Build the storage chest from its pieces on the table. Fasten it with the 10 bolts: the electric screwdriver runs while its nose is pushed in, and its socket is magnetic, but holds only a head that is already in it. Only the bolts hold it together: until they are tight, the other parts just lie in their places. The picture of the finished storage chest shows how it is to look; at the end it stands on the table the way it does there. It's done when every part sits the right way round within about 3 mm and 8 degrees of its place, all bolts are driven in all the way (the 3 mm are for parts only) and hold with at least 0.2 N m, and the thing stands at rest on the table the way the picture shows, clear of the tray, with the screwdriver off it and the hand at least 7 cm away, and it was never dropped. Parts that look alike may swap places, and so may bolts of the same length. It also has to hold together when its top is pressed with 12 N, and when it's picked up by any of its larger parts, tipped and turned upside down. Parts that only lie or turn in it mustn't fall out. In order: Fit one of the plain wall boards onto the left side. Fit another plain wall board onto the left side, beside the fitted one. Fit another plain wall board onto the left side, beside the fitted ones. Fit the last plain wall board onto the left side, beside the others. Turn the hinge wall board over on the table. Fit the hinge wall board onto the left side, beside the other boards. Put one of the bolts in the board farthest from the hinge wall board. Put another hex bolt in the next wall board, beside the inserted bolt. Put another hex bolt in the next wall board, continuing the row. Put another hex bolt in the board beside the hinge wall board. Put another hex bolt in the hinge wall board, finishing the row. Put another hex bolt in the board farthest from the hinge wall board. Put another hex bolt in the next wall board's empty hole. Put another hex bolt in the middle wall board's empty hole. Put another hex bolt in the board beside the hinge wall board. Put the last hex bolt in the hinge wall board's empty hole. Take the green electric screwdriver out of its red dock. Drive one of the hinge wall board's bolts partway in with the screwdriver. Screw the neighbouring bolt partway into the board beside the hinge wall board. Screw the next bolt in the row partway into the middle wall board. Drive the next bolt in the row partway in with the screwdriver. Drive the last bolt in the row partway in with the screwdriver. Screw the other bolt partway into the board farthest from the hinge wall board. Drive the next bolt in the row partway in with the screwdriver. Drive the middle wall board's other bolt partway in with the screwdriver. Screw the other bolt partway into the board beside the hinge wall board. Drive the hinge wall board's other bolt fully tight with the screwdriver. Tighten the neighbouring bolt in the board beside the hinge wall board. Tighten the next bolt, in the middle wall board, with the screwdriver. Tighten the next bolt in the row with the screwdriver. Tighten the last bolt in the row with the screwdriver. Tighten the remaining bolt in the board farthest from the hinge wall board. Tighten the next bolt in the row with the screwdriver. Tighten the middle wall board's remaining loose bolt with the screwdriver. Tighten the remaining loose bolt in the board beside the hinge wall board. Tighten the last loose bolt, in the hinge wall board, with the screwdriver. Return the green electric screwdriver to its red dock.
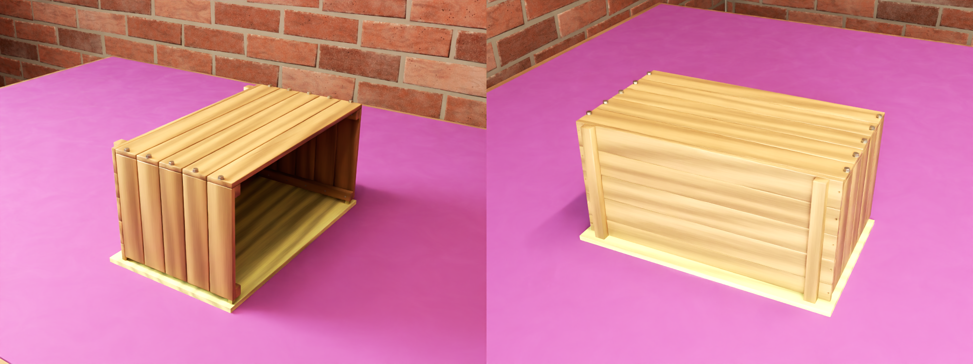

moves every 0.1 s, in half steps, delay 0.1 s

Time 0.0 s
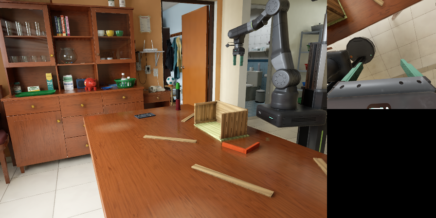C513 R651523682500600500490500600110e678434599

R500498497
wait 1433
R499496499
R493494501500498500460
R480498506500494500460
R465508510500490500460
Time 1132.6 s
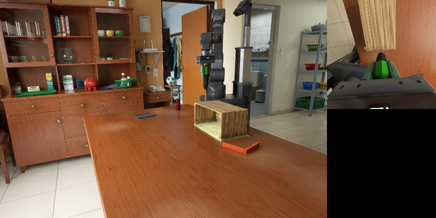C513 R573535603501600500406501466035e608432675

hold
hold
R500506500
hold
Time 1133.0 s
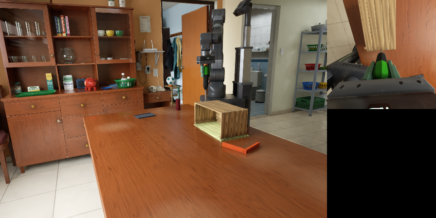C513 R573535602501600501406501466035e608432674

hold
R499506501
hold
hold
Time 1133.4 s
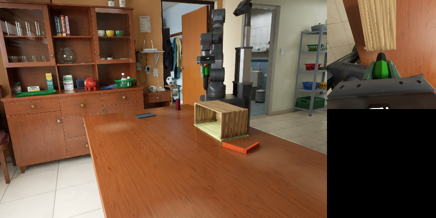C513 R573536603501600500406501466035e608432674

hold
hold
hold
hold
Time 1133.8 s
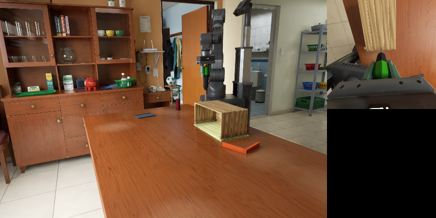C513 R573536603501600500406501466035e608432674

hold
hold
hold
hold
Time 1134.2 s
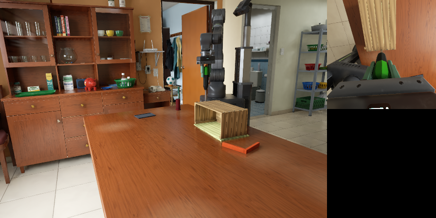C513 R573536602501600501406501465035e608432674

hold
hold
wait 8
R499504501
R500498503
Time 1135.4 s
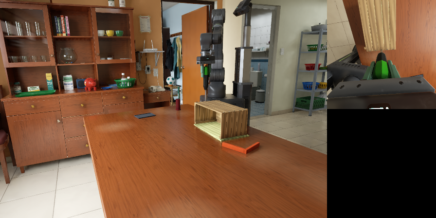C513 R573536603501600500406501466035e608432674

R500494503
R500496503499496501500
R499498501500492500500
R500490500500494500500
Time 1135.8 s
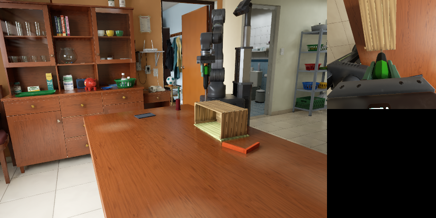C513 R573535603501600500407501463035e608432675

R500482500
R499482501499504501500
R500492503500508500500
R500496503500506500500
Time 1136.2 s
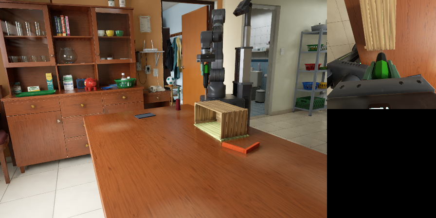C513 R573533603500600500406500465035e609431676

hold
hold
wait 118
R494496500
R486492497
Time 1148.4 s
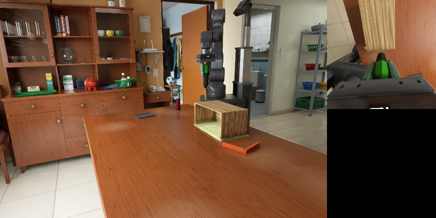C513 R572533602500600500406500466035e609431676

R476490493
R470488490
R473492493
R482498496
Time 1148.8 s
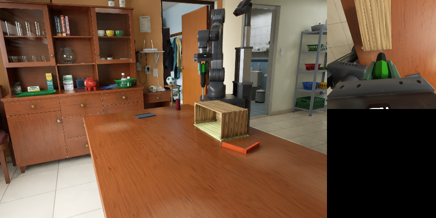C513 R567531600500600500406500466035e607432673

R490504499
R496508501
R499508504
R500506503
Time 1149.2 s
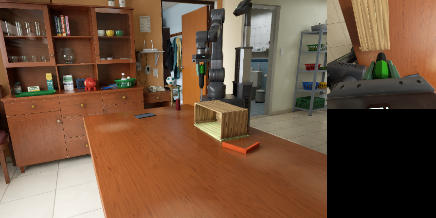C513 R565533600500600500406500466035e606432671

R500504503
R500502503
hold
hold
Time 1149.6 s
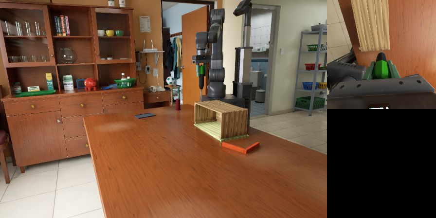C513 R565534600500600500406500466035e606432671

hold
R499502501
hold
R500502503
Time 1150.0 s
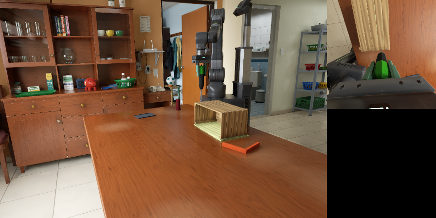C513 R565534600500600500406500466035e606432671

hold
hold
hold
R500500500
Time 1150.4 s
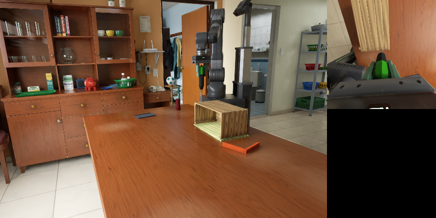C513 R565534600500600500406500466035e606432671

R500502500
R500502503
R500506503
R500508503
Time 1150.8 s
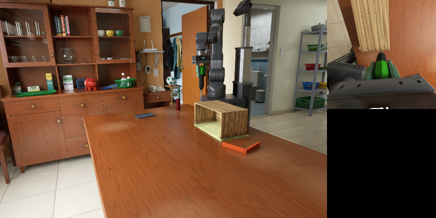C513 R565535600500600500406500466035e606432670

R500508503
R500508503
hold
hold
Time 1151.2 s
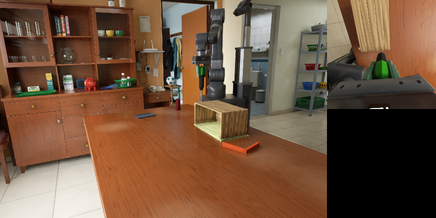C513 R565535600500600500406500466035e606432670

R499506501
hold
hold
R500506503
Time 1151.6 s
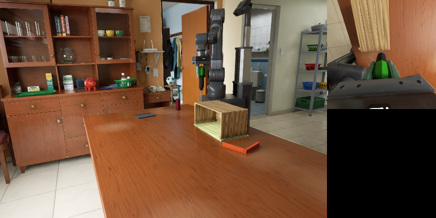C513 R565536600500600500406500466035e606432670

hold
hold
hold
hold
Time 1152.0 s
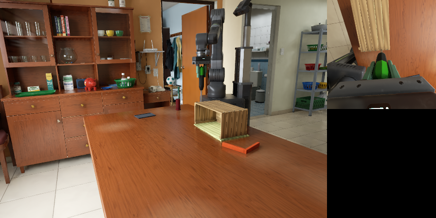C513 R565536600500600500406500466035e606432670

hold
hold
hold
hold
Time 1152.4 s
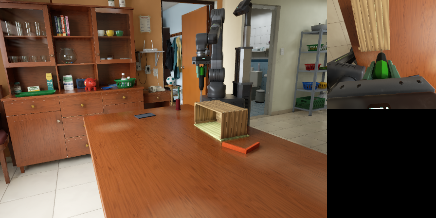C513 R565536600500600500406500466035e606432670

hold
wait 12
R500502503
R501496501
R500494500501496499500
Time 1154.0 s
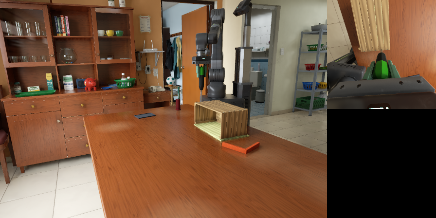C513 R565535600500600500406500466035e606432671

R500498500501492499500
R500492503
R501484504
R500482503499502499500
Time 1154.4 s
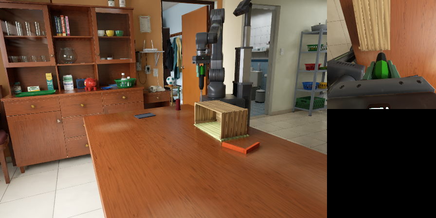C513 R565534600500600500407500463035e606432671

R500490503500508500500
hold
hold
hold
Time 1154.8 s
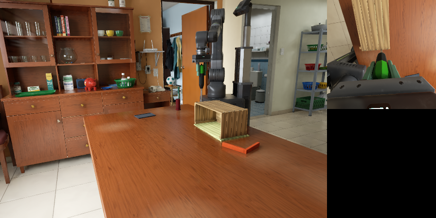C513 R565533600500600501406501466035e606432671

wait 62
R496494501
R489492497
R479490493
R469488489
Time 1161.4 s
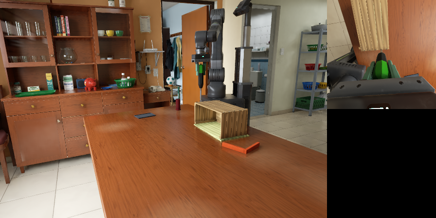C513 R563532599500600500406500466035e605432670

R467490490
R475494494
R484500499
R496508501
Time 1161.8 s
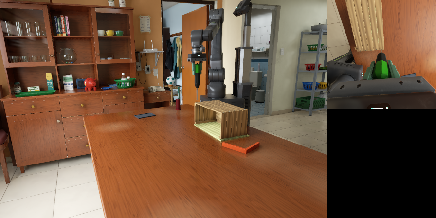C513 R557531597500600501406501466035e603433666

R500510503
R500508503
R500506503
R501502501
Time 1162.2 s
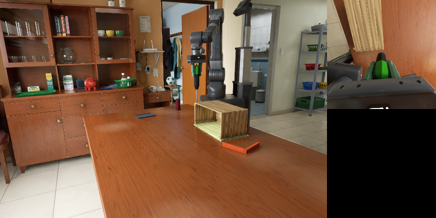C513 R557534597500600501406500466035e603433665

R501502501
hold
hold
R501502501
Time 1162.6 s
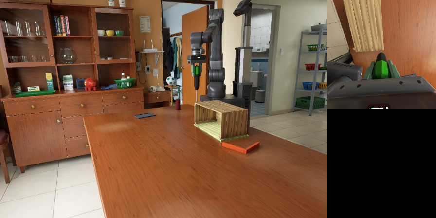C513 R557534597500600501406500466035e603433665

R501504501
hold
hold
hold
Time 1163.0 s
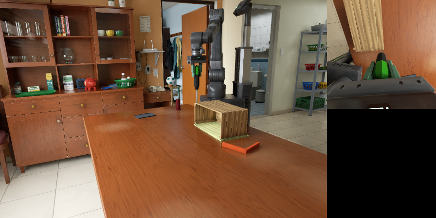C513 R557534597500600501406501466035e603433665

R500504503
hold
hold
R500504503
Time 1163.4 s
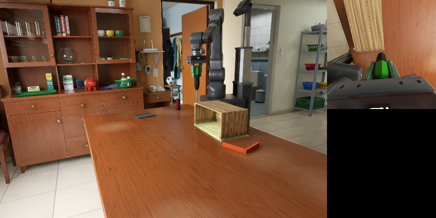C513 R557534597500600500406501466035e603433665

R500506503
R500506503
R500508503
R500508503
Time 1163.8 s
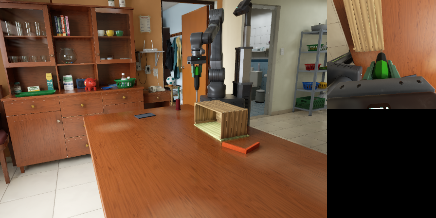C513 R557535597500600500406500466035e603433665

hold
R499506501
hold
hold
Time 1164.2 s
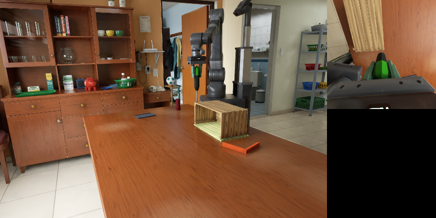C513 R557535597501600501406501466035e602433664

R500506503
hold
R500506503
hold
